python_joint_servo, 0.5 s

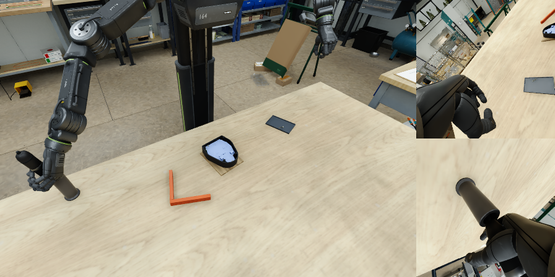R joints 16 68 -38 52 20 -28 -31, 402 -779 122, -6 -95 -29, 78 14 -61, 28, tips 24 14 106, 18 58 106, 4 51 98, -9 39 88, -19 30 69. L joints 66 89 -79 128 64 -45 28, 429 312 262, 1 0 -100, -94 34 -1, 5, tips 14 -27 90, 15 -52 91, 6 -37 62, -8 -34 55, -18 -33 50. Torso joints 805. Base. Camera 947 -495 617, -63 34 -70, 49 87 -1
right.servo_j([0.283, 1.187, -0.663, 0.903, 0.352, -0.481, -0.536])
right.gripper.move(0.028)
right.move_thumb(0.024, 0.014, 0.106)
right.move_index(0.018, 0.058, 0.106)
right.move_middle(0.004, 0.051, 0.098)
right.move_ring(-0.009, 0.039, 0.088)
right.move_little(-0.019, 0.030, 0.069)
left.servo_j([1.143, 1.560, -1.386, 2.236, 1.118, -0.777, 0.492])
left.gripper.move(0.005)
left.move_thumb(0.014, -0.027, 0.090)
left.move_index(0.015, -0.052, 0.091)
left.move_middle(0.006, -0.037, 0.062)
left.move_ring(-0.008, -0.034, 0.055)
left.move_little(-0.018, -0.033, 0.050)
torso.move(0.805)
base.move(0.000, 0.000, 0.000)

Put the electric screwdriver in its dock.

right.servo_j([0.283, 1.185, -0.663, 0.902, 0.346, -0.482, -0.533])
right.gripper.move(0.081)
right.move_thumb(0.012, -0.010, 0.104)
right.move_index(0.017, 0.091, 0.103)
right.move_middle(0.003, 0.090, 0.105)
right.move_ring(-0.010, 0.090, 0.102)
right.move_little(-0.024, 0.088, 0.086)
left.servo_j([1.144, 1.560, -1.386, 2.238, 1.117, -0.778, 0.493])
left.move_middle(0.006, -0.036, 0.062)
